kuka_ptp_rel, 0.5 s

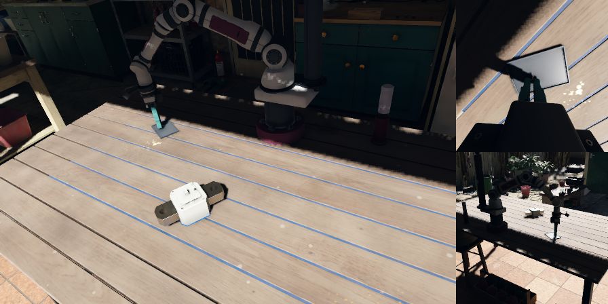R joints 72 54 80 -14 53 143, 153 -453 21, -1 1 -100, 75 66 0, 6. Camera 872 454 650, -63 -51 -59, -54 83 -14

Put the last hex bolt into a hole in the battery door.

PTP_REL {A1 -0.02, A2 -2.01, A3 0.23, A4 -0.63, A5 2.13, A6 -0.62}
GRIP(3.5)
